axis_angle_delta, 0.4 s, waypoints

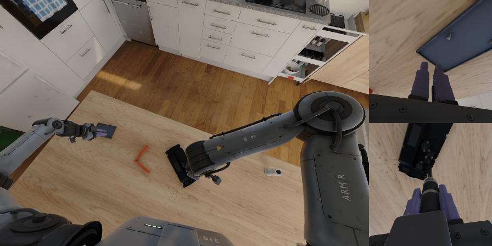R 247 -38 215, -1 -1 -100, 97 -25 -1, 30. L 364 592 64, 24 -29 -93, 83 55 4, 12. Base. Head 10 68. Camera 216 10 860, 37 7 -93, 18 -98 0

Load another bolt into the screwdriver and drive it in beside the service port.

right position: 0.0 0.0 0.1; gripper: 0.1
left position: 0.8 3.7 -1.9; rotation: 0.00 0.25 0.97 13.8
base: 0.0 0.0 0.0
head: 0.2 0.0
